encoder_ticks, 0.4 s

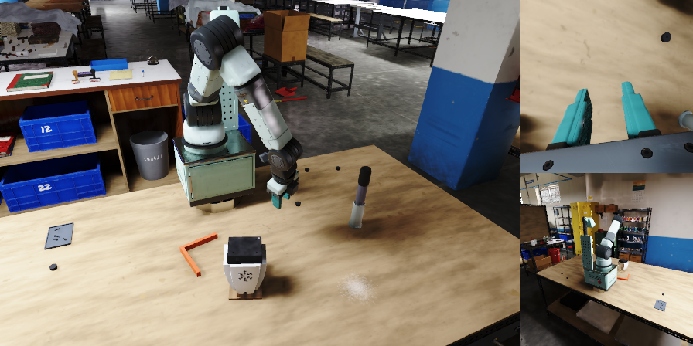R joints 7 41 32 124 -10 35 3, 297 136 154, -32 15 -94, -42 87 28, 36. Camera 1102 -277 797, -79 33 -52, 38 93 1
2122,2511,2415,3458,1937,2450,2079,36

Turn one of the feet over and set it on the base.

1963,2631,2369,3406,2026,2444,2304,36
